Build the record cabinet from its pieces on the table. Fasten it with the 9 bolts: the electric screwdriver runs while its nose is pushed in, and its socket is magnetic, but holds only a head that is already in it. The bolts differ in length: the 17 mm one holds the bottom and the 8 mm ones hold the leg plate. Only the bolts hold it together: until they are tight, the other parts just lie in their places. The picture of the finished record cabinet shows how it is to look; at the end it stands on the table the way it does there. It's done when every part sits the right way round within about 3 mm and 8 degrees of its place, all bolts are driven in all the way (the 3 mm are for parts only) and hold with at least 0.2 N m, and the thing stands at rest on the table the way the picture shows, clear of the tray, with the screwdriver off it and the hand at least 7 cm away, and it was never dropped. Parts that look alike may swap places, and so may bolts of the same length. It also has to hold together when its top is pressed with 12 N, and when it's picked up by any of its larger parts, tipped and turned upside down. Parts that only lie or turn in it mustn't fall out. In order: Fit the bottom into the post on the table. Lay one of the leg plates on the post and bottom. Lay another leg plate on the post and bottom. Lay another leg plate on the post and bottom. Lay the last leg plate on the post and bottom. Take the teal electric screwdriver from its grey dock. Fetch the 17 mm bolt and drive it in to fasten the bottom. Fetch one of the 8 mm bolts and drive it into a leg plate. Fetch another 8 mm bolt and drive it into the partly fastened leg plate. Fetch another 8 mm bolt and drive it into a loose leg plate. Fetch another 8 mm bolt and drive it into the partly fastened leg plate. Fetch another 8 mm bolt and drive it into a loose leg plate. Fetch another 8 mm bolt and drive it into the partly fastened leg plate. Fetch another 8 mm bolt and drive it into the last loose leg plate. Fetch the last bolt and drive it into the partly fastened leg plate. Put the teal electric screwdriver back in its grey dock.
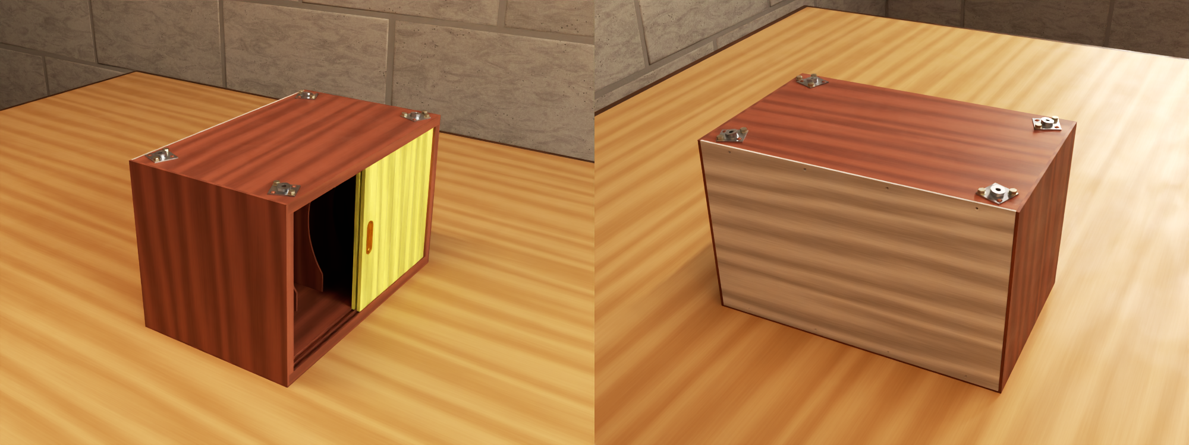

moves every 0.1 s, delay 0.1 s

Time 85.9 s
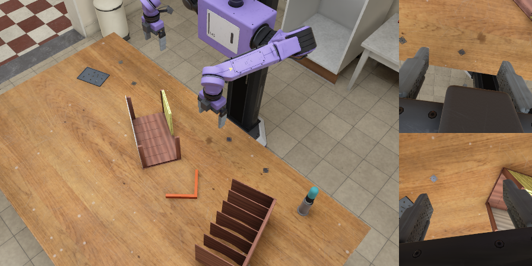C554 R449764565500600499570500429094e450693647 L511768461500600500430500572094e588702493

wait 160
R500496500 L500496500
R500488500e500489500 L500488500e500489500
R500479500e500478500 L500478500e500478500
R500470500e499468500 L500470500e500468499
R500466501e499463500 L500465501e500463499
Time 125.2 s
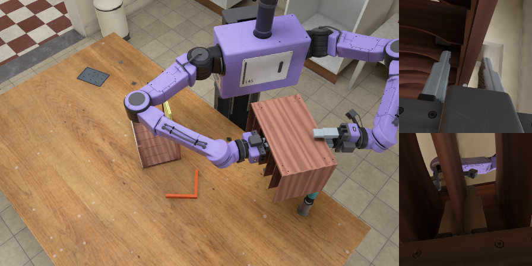C554 R570738413597499524476500597007e447735448 L586728409400499500501400501040e673709484

hold
hold
hold
L500500501500500501460
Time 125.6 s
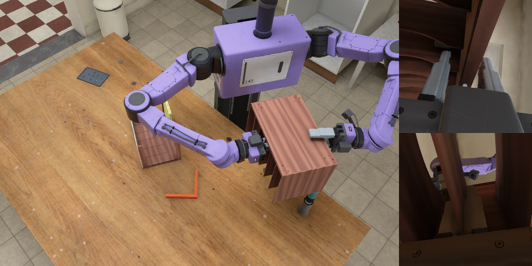C554 R570738413597499524476500597007e447735448 L585728409400499500501400501040e673709484

hold
hold
R500499501 L500499501500500500500
hold
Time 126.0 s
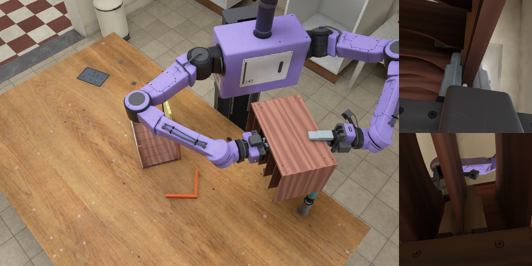C554 R570738413597500524476500597007e447735448 L585728409400499500501400500015e673709484

hold
hold
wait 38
R500499500500500500518
hold
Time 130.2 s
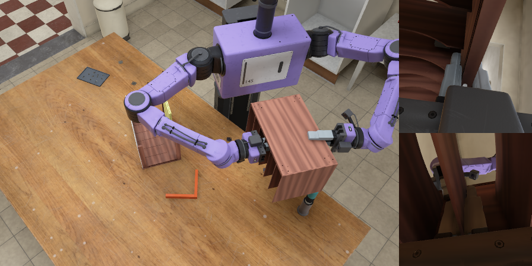C554 R570738413597499524476500597007e447735448 L585728409400499500501400500015e673709484

hold
R500500501
hold
R497500501
R493500500
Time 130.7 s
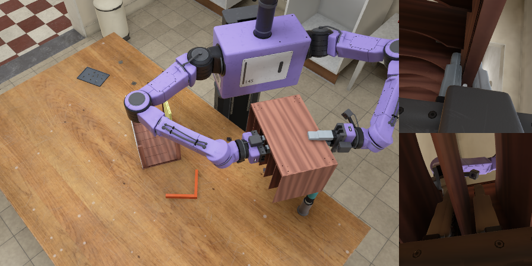C554 R569738413597499524476500597025e447735448 L585728409400500500500400501015e673709484

R484500497 L501498501
R475500494 L503498501
R463500491 L506498502
R454500491498500500500 L508498503
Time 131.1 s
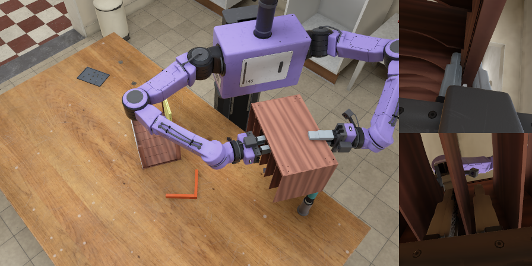C554 R564738412597499524476500597025e445734450 L585728409400500500500400501015e673709484

R447501494491500498500 L510499503500499501500
R444502498482499496500 L509499502500497501500
R441505506472499493500 L502500500500494501500
R439507513464499492536 L492501496499491501500
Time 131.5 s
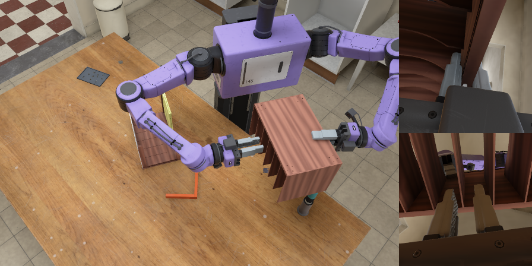C554 R547738410597500523477512597025e438733458 L588728410400501498499400501015e675709486

R437510519461499492500 L478503491499487501500
R436512521461498495500 L466505487498485501500
R436515521462496503500e485489545 L454507484499483500500
R437516519463495511500 L447509482499483500500e489510480
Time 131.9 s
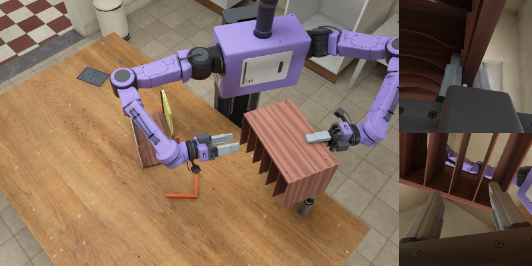C554 R524742416597504524478556580061e430731476 L579730405402500480499400503015e675708486

R438518516463493520500e492487538 L443510481499484500500
R437520513464492526500 L442511482499485500500
R437520510466490530500 L445511483499485500500
R436521507468489533500 L449512485499485500500
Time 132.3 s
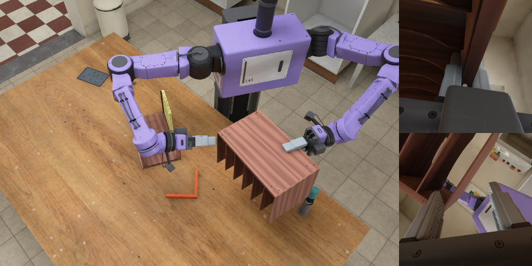C554 R507747420592532523460574554061e428728486 L563733399407502463496400505015e671712480

R434520503473489536500 L457511488499487500500
R433520499478491538500e500494512 L466510491499490501500
R432518496484494541500 L478506494499494501500
R433517494487497542500 L487504497499496502500
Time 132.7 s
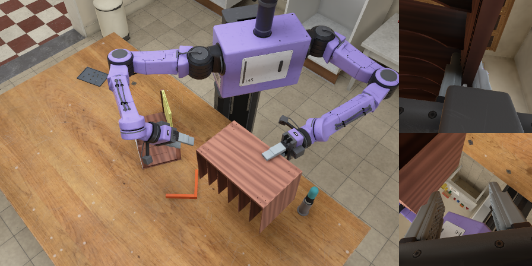C554 R485754421569570517428564526061e427727493 L549738394414503449493400505015e666732472

R435514493489498543500 L494500499
R439513493490499542500
R445510493491500539500
R452508494491500534500
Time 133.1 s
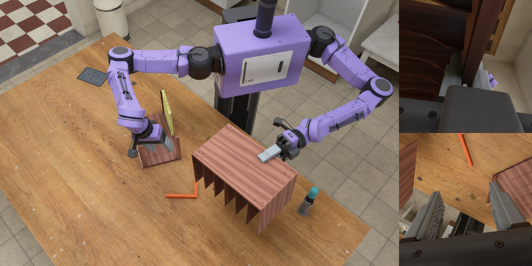C554 R465760419530595508406528519061e427725494 L547738394416503446494400505015e663742470

R463505496493500525500
R474503498496500517500e500496504
R485501499498500509500
hold
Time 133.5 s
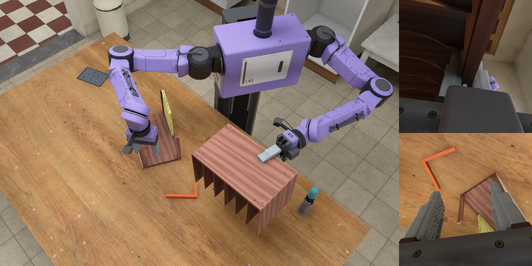C554 R453762417503600501402503518061e427725496 L547738394416503446494400505015e663742470

R498500500
hold
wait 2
B499500500
R501500500 B492500502
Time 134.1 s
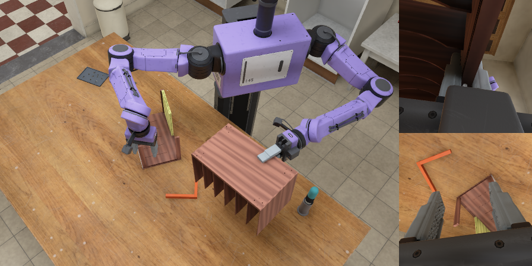C554 R452762417501600500402501518061e427724496 L547739394416503446494400505015e663742471

R502499499 L502498501 B481500504
R503499500500499500500 L504497503499499501500 B469500507
R504497502 L506495506 B458500510
R506498500499498500500 L507495505499498501500 B448499513
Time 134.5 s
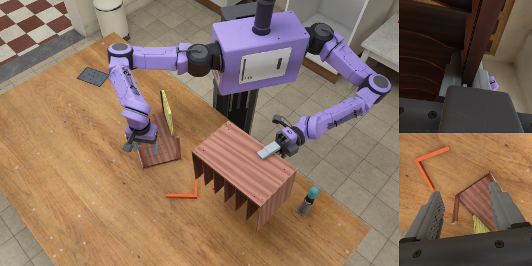C554 R452762421501600501401500517061e426724501 L547739399416503446494400504015e662741478

R507498498499498500500 L508497503 B440499515
R507499497 L508498501499498502500 B435499515
B432499514
L502497502 B431499515
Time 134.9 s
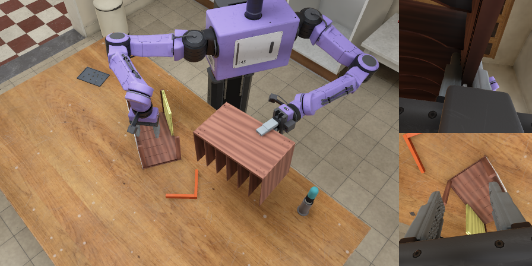C554 R452762440500600500401500511061e421724516 L548739423420503441493400504015e659742507

R501499501 B433499515
B437499514
R501500500 L500499499 B443499513
R499501499 L499500498 B451499511
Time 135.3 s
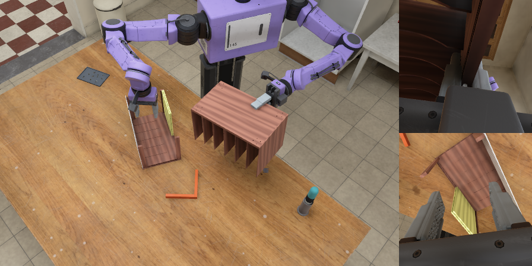C554 R449761465501600500400501506061e413724541 L546738453423502436493400505015e651744545

R497501500 L497500498500501501500 B461500508
R495501501500501500500 L495499498 B473500505
R493501503 L493499497500502501500 B485500503
R493501503501502500500 L493500496 B495500499
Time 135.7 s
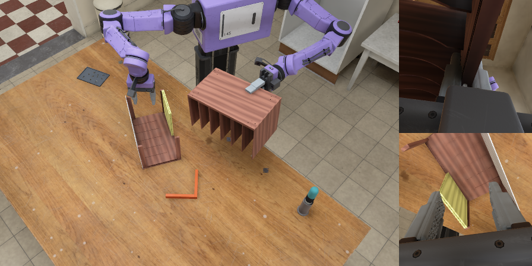C554 R446761477501600500400501504061e410724550 L542738466424503435493400504015e647743557

R491500504501502500500 L491500496499503502500 B500500488
R485500510501504500500 L484500497499504502500 B501500474
R476500518500506500500 L473498500499506502500 B500500460
R470500526499507500500 L465497503499507501500 B500500448
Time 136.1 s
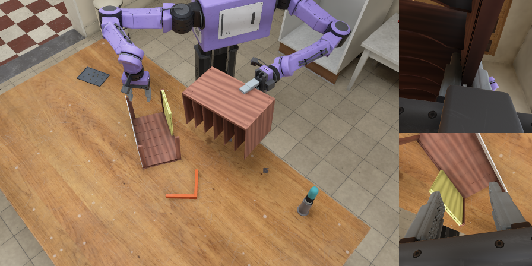C554 R437762483500600501401500512061e406724565 L532739465419502442494400504015e641740548

R469499530499507500500 L462497506499507501500 B500500438
R474499529500507500500 L467497506499506501500 B500500430
R481499525500506500500 L473498505500505501500 B500500425
R486499521501505500500 L480498506500505501500 B500500422
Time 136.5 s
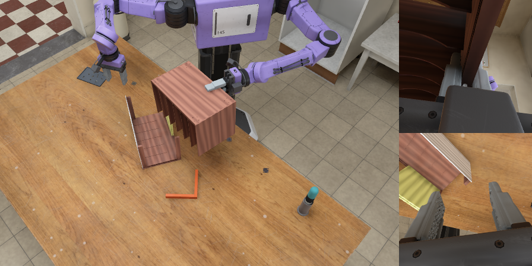C554 R408762513501600500407501537061e404723601 L496739471407502465495400506015e621736524

R491499517 L486498506 B500500421
R494500512500502500500 L491498505 B500500422
R499500505 L498498502 B500500427
R503499497500500500500 L505498499 B500500434
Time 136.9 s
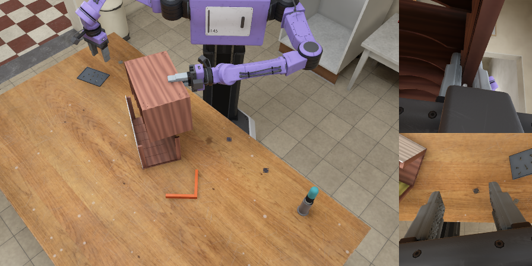C554 R391762545501600500418501558061e407723626 L466739483401503487496400507015e603733509

R506499488500498500500 L512498494500498502500 B500500443
R508499480500496500500 L517498489500496502500 B500500454
R509499473500495500500 L521498485500495502500 B500500467
R509499467500494500500 L526498481501494502500 B500500481
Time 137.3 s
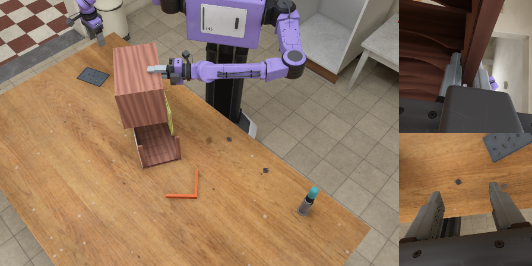C554 R384762568501600499429501570061e411724646 L448738495400503503498400508015e587736497

R511499463500493500500 L529499480501493501500
R511499463500493501500 L529498479501493501500
R511499469500494501500 L525498483500494502500
R507499479500495501500 L517498489
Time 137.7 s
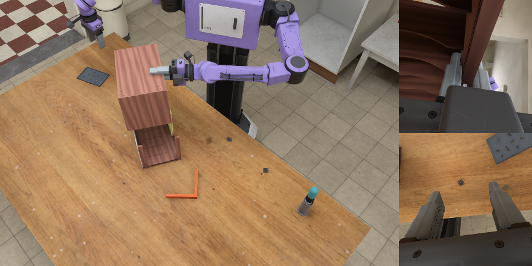C554 R386762559501600500425501566061e406724639 L455739490400503497497400507015e595740497

R504500489 L509498495500498502500
R501500496
hold
hold
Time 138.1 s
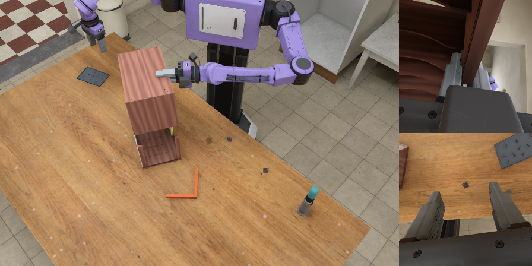C554 R387762555500600500423500564061e404724636 L458738488400503495497400507015e597741498

hold
hold
hold
L500498501
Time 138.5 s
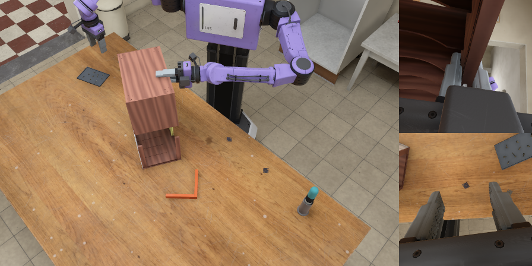C554 R387762555500600500423500563061e404724636 L458738488400503495497400507015e597741498

hold
L501500500500500500500
hold
L501499500
L501500500
L501503500
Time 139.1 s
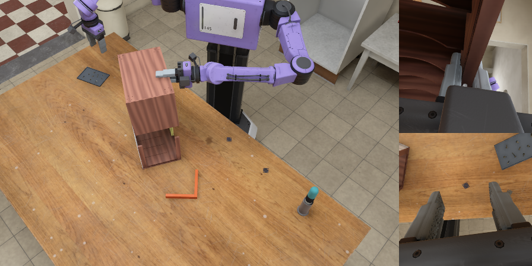C554 R387762555500600500423500563061e404724636 L458739488400504495496400507015e597740498

L501509499500500502500
L501514498
L501515498
L501513498500500502500
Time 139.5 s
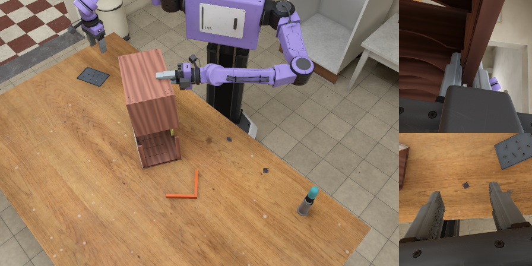C554 R387762555500600500423500564061e404724636 L458742487400504495496400508015e597743498

L501508499
hold
hold
hold
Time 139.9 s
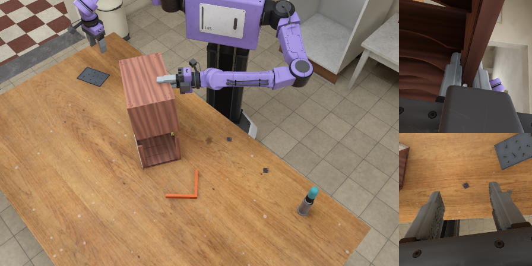C554 R387762555500600500423500564061e404724636 L458745487400503495496400508015e597745499

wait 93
L501499500500500502500
L502500500500500503500
L504501500500499503500
L505501500501498504500
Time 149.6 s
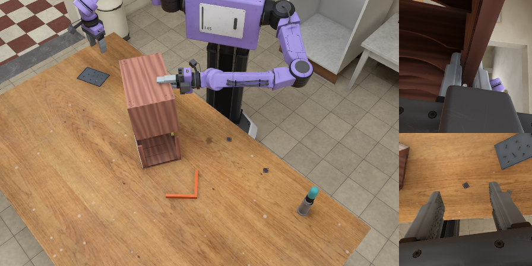C554 R387762555500600500423500564061e404724636 L458746487400502494497400508015e597745499

L506502501
L505503501501499504500
L504504501500499503500
L502505501
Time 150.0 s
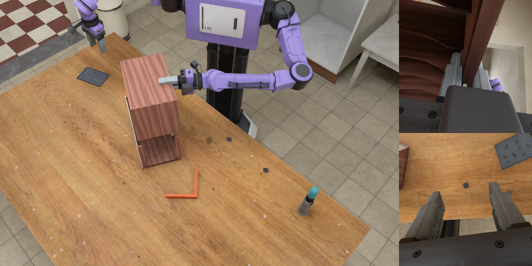C554 R387762555500600500423500564061e404724636 L460747487400500493500400507015e599752501

L501505500
L500505501
L500505500
L501505501
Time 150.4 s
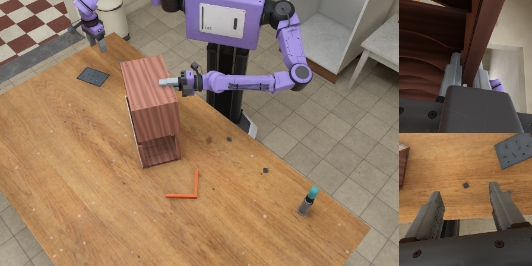C554 R387762555500600500423500564061e404724636 L460750487400500492500400507015e599754502

L501506501
L501506501
L501505500
L501504499
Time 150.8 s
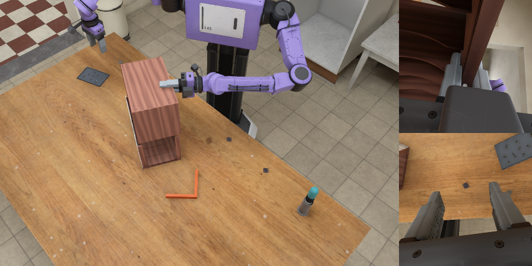C554 R387762555500600500423500564061e404724636 L460752487400500492500400507015e599755502

L501503498
L502502496
L502500495
L502500494
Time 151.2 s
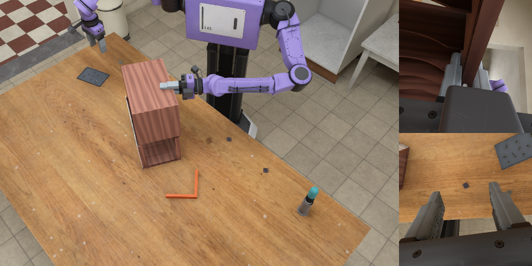C554 R387762555500600500423500564061e404724636 L461753486400500492500400507015e599755502

L502499494
L503499494500499502500
L503500494
L503501494
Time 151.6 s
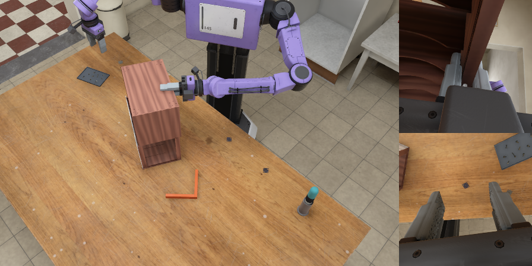C554 R387762555500600500423500564061e404724636 L461754485400499492500400506015e599754502

L502502495499499501500
L502503496499499501500
L502504496500499501500
L502505497501499501500
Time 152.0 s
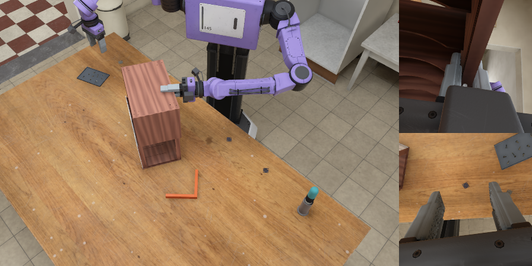C554 R387762555500600500423500564061e404724636 L461755484400499492501400504015e599754502

L502505497502499502500
L501504498502499502500
L501502499502500502500
hold
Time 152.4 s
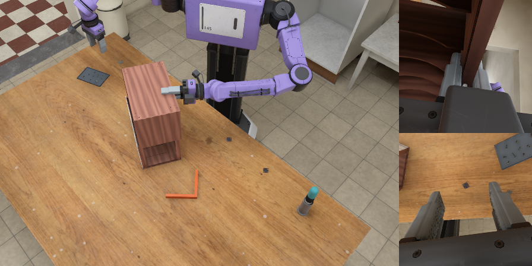C554 R387762555500600500423500563061e404724636 L462757483400498492502400502015e599755502

hold
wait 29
L501499501
L501500501
L501503501
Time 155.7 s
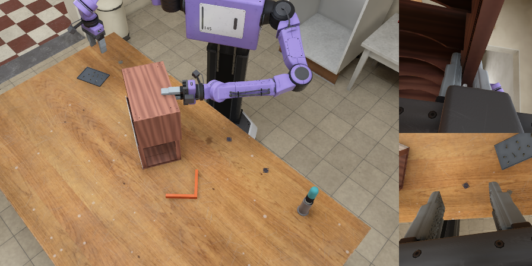C554 R387762555500600500423500564061e404724636 L462757483400498492502400501015e599755502

L501506500
L501511500
L501515500
L500520501
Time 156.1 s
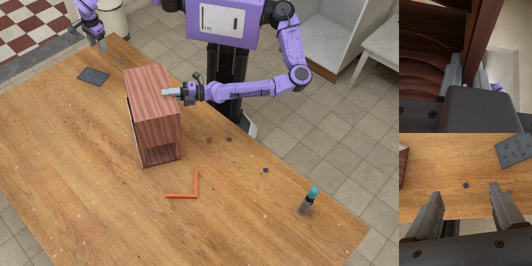C554 R387762555500600500423500564061e404724636 L462760483400498492502400501015e599757503

L500525501
L500530501
L501535500
L500537501
